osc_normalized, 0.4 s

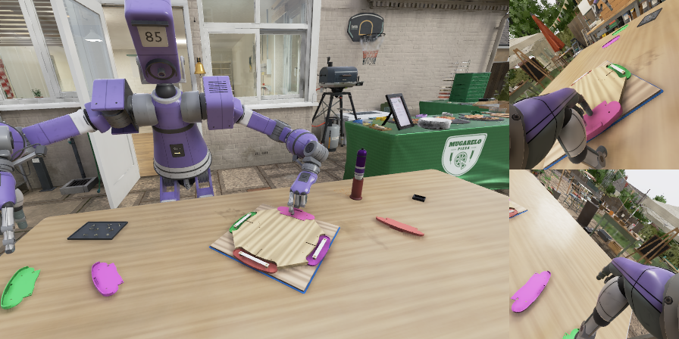R 533 -294 171, 9 0 -100, 92 39 8, 72, tips 15 -12 123, 15 105 124, 6 43 74, -10 40 66. L 363 420 24, 6 -6 -100, -68 73 -9, 41, tips 15 -8 118, 15 -86 119, 6 -43 74, -10 -40 66. Base. Camera 1048 123 464, -91 19 -36, 22 98 -3

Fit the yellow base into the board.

[-0.064, -0.037, -0.096, 0.005, 0.092, -0.064, -0.50, 0.000, 0.000, 0.000, 0.000, 0.000, 0.000, 0.000, 0.000, 0.000, 0.000, 0.000, 0.000, 0.000, 0.000, 0.000, 0.000, 0.000, 0.000, 0.14, 0.000, 0.000, 0.000, 0.000, 0.000, 0.000, 0.000, 0.000, 0.000, 0.000, 0.000, 0.000, 0.000, 0.000, 0.000]
